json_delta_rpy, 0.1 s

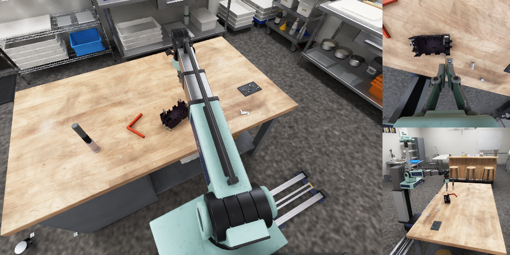R 713 -151 270, 0 -1 -100, 36 -93 1, 4. Base. Camera 20 138 899, 52 -25 -82, -44 -90 0

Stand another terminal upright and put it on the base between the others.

{"arm": {"position": {"x": 0.3, "y": 0.3, "z": -16.9}, "grip": 0.00}}
